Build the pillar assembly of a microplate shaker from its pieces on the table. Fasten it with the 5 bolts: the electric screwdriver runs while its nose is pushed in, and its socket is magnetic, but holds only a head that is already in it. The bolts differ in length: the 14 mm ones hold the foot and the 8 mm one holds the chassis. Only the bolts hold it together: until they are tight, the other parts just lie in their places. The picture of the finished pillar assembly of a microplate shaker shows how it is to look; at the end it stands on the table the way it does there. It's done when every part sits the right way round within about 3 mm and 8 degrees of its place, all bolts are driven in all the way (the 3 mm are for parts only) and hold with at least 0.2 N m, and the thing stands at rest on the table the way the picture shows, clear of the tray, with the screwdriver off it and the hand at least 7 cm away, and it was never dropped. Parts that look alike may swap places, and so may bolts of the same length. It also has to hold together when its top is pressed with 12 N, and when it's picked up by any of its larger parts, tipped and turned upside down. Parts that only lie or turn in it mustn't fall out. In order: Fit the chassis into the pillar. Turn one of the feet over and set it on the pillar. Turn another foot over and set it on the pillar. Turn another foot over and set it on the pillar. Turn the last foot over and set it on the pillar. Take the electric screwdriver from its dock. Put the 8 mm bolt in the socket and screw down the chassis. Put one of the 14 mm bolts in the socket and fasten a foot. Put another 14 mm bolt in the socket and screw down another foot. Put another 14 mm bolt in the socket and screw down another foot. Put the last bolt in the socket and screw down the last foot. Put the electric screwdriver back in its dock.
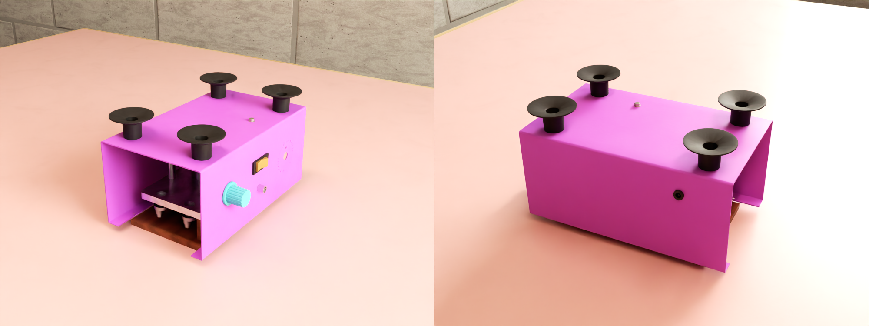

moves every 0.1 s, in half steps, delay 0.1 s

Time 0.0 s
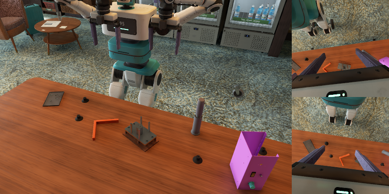C536 R450622530500600500592500461128e390568574 L525623519500600500592500460128e589570555

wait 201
B500500502
R503500499 L503500502 B500500507
R509500496500496500500 L511500505500496500500 B500500515
R518500495500494500500 L521500508500494500500 B500500524
R525500494500494500500 L526500511500494500500 B500500533
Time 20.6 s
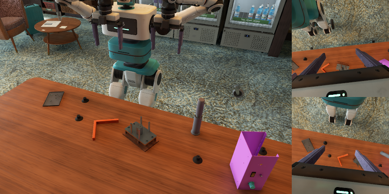C536 R454622529500600500594500465128e392568571 L530623521500600500594500465128e591571558

R525500494500492500500 L525500513500492500500 B500500540
R524500496500492500500 L524500515500492500500 B500500548
R523500498500494500500 L523500517500494500500 B500500555
R523500498500494500500 L521500516500494500500 B500500561
R520500498500494500500 L518500516501494498500 B500500566
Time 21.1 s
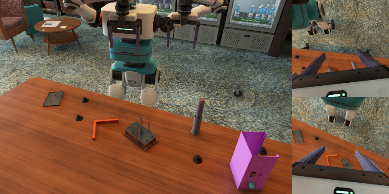C536 R477622526500600501599500488128e407568556 L552623536499600499599501488128e605579580

R516500501498494499500 L515500514501494498500 B500500571
R515500502498494499500 L512500515 B500500575
R513500501 L510500514501496498500 B500500578
R511500502500498500500 L507500511 B500500580
R508500503500496500500 L505500508500498500500 B500500581
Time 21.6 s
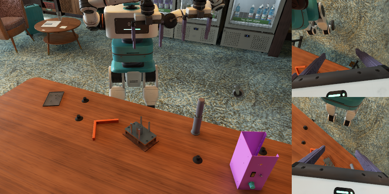C536 R507622530500600500598500521128e431569539 L575623564500600500598500521128e613585618

R505500503 L503500507500498500500 B500500582
R503500502 B500500582
B500500580
R497500498 B500500577
R495500497500502500500 L499500494 B500500574
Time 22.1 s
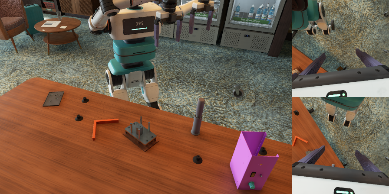C536 R534622543500600501586500551128e459569529 L587623597500600499586500551128e607587659

R493500496 L499500490502502501500 B500500570
R491500492500504500500 L499500487502504501500 B500500565
R489500491 L498500485500504500500 B500500560
R490500489500504500500 L499498483500504500500 B500500554
R489500488500506500500 L498498480500506500500 B500500546
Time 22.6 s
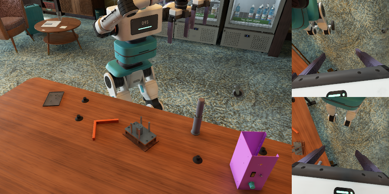C536 R549622557500600500572500569128e481569525 L589623621500600500572500569128e592584689

R486500484500508500500 L500500477500506500500 B500500538
R486500482500506500500 L501500472500506500500 B500500531
R486500482500506500500 L501500472501508498500 B500500523
R486500482500508500500 L503500473498508499500 B500500514
R484500480500508500500e480492487 L502500471498508499500
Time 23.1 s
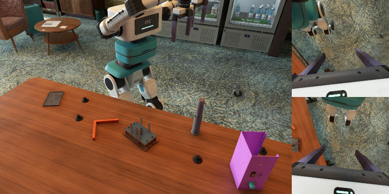C536 R552622562500600500568500573128e490569522 L589623628500600501568500573128e580576700

R486500482500506500500 L501500472500506500500 B507500500
R488500485500506500500 L500500477500506500500 B518500499
R496502488 L503502483 B531500500
L505502492 B543500500
B552500500
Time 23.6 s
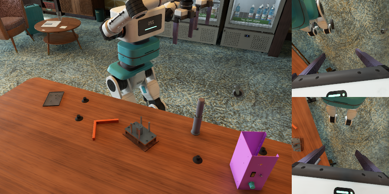C536 R556622551500600500571500570128e492568514 L595623616500600500572500570128e585570691

B559500499
B562500499
B563500499
R498500499 B561500500
R499500502 B556500500
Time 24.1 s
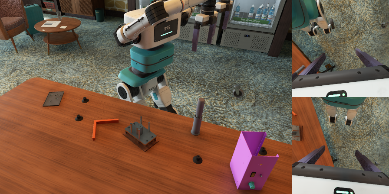C536 R579622527500600500572500570128e514568491 L619623592500600500572500570128e607570668

R499500502 B549500499
L497500501 B540500499
R497498501 B528500500
L498498503 B515500500
L498498503 B504500498
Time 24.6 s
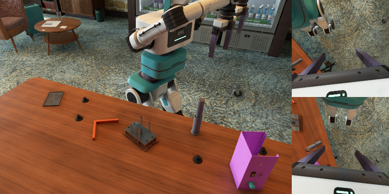C536 R595622511499600500572500570128e531568473 L634624575500600500572500570128e624570650

R494498501498502499500 L498498499 B500500494
R493500496500504500500 L499500490500504500500 B499500487
R492500486500504500500 L501500479500506500500 B500500478
R487502483500506500500 L500500474500506500500 B500500470
R482500484500506500500 L497500475500506500500 B501500464
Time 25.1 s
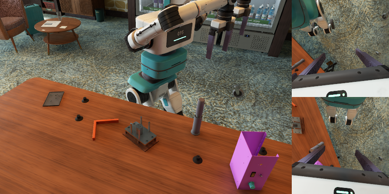C536 R590622506500600500577500564128e526568472 L634623567500600500577500564128e628568643

R482498487500506500500 L497500475500506500500 B501500457
R484500488500506500500 L499500476500506500500 B501500450
R484500488500506500500 L496500476500506500500 B500500444
R484500488500506500500 L492500479498506499500 B500500439
R485500490500506500500 L493500481498506499500 B500500434
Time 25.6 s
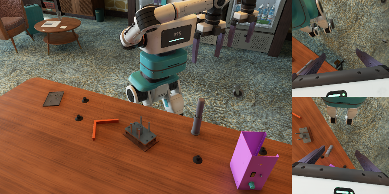C536 R572622492500600500590500543128e504568470 L630623541500600501590500543128e638563618

R485500493500506500500 L495500482 B500500429
R487500494 L493500484500504500500 B500500426
R489500495500504500500 L494500487500504500500 B500500423
R489500498 L495500490499504502500 B500500420
R491498499500502500500 L494500491 B500500418
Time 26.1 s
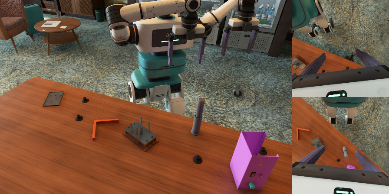C536 R544622481500600500599500512128e473568479 L615623509500600500599500512128e644561581

R493498500500502500500 L493500493500502500500 B500500417
R496500500 B500500417
L498500499 B500500417
R500500500 B500500419
R502500501 L502500501 B500500421
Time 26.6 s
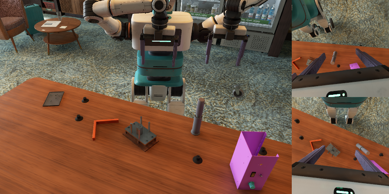C536 R513622480500600500598500480128e445568500 L589623483500600501598500480128e640560542

R504500500 L505500503 B500500423
R506500499500498500500 L507500504 B500500426
R508500498 L508500505499498502500 B500500430
R509500496500496500500 L511500505499496502500 B500500435
R512500496 L513500506500496500500 B500500440
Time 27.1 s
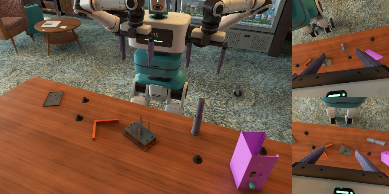C536 R489622486500600500589500454128e429568525 L563623469500600500589500454128e628561511

R513500494500496500500 L516500505500496500500 B500500446
R514500492500494500500 L518500504500494500500 B500500452
R516500493502494501500 L520500506500494500500 B500500458
R517500492502496501500 L522500507500494500500 B500500465
R518500490500494500500e517494492 L523500505498494499500 B500500472
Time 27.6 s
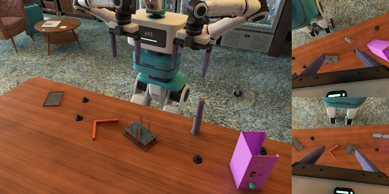C536 R478622492500600500582500442128e424568542 L548623465500600500581500442128e618563493

R518500490500494500500 L526500504500494500500 B500500480
R518500490500494500500 L525500506500494500500 B500500488
R519500488500492500500 L526500507500494500500 B500500495
R519500488 L525500506500494500500
R515500491500496500500 L519500503500494500500
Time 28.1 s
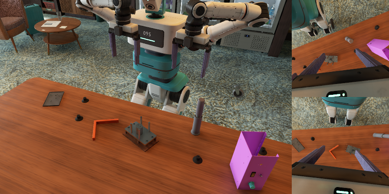C536 R478622492500600501582500443128e427568545 L549623465500600500582500442128e619568489

R509500496500496500500 L511500502
R504500498 L506500501
hold
hold
hold
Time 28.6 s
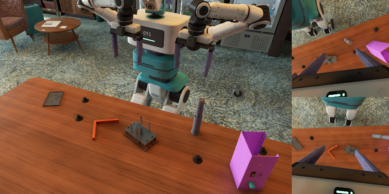C536 R480622490500600501583500444128e429568544 L552623465500600500583500444128e621571490

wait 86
L501500498500498500500
L500500496499494502500
L501498491500488504500
L502498485500482507500
L506498480499474509500
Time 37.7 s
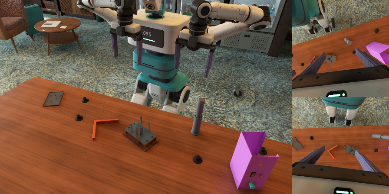C536 R480622491500600501583500444128e429568544 L552623464498600499586502450128e622571490

L506498475498466511500e515514510
L506496471499460513500
L507496467501456517500e520520510
L509498459503450518500
L512500455503444518500
